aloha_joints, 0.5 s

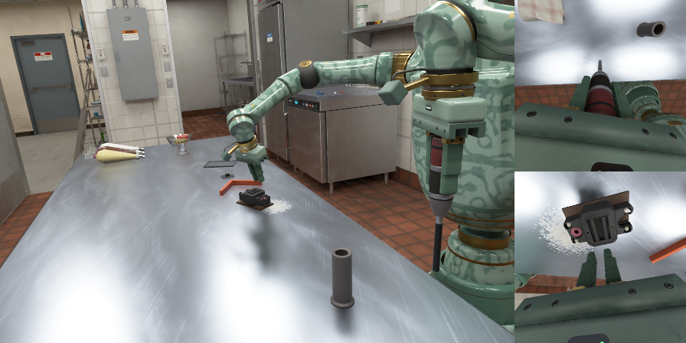R joints 104 47 -125 68 -106 95 -39, 510 -443 91, -26 -14 -96, 46 -89 1, 14. L joints 103 63 -78 108 144 -130 -102, 459 324 292, 1 0 -100, -28 -96 0, 34. Torso joints 293. Base. Camera 852 744 480, -26 -92 -28, -95 30 -8
[1.797, 1.091, -1.365, 1.891, 2.506, -2.271, -1.789, 0.31, 1.816, 0.828, -2.186, 1.180, -1.849, 1.650, -0.687, 0.13, 0.293, 0.000, 0.000, 0.000]

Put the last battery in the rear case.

[1.804, 1.084, -1.369, 1.892, 2.511, -2.275, -1.779, 0.21, 1.811, 0.829, -2.185, 1.171, -1.846, 1.647, -0.694, 0.13, 0.293, 0.008, -0.070, 0.000]
